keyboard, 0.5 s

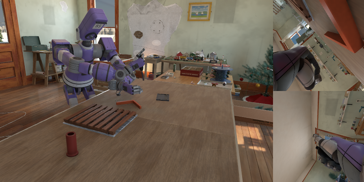R 36 135 1316, 26 -49 83, 89 -22 -40, 0, tips 67 95 79, 21 34 77, 5 30 65, -11 29 63. L 53 366 1240, 98 -6 21, -21 -10 97, 0, tips 16 -43 106, 19 -50 108, 7 -45 65, -10 -42 58. Base. Camera 1237, 1 29 96, 100 -2 0

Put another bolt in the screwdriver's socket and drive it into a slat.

R> a8 r40 s6
